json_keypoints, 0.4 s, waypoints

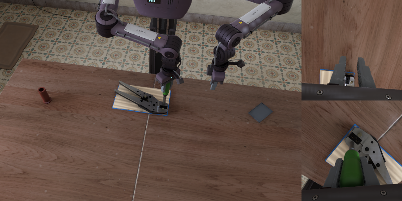R 418 76 177, 1 -3 -100, 70 -71 3, 30. L 429 290 256, 0 0 -100, 100 3 0, 20. Base. Camera 1205 103 1170, -58 -8 -81, -15 99 1
{"right": {"points": [416.7, 79.9, 296.5, 399.9, 94.3, 175.9, 435.3, 58.4, 177.3]}, "left": {"points": [428.7, 290.1, 376.0, 448.9, 290.4, 256.1, 409.4, 289.2, 256.0]}, "base": [0.0, 0.0, 0.000]}

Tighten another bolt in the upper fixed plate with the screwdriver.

{"right": {"points": [424.1, 77.5, 313.0, 418.3, 81.5, 192.8, 432.6, 67.0, 193.4]}, "left": {"points": [428.8, 289.6, 376.4, 449.0, 290.2, 256.5, 409.5, 289.0, 256.3]}, "base": [-0.1, 0.0, 0.000]}
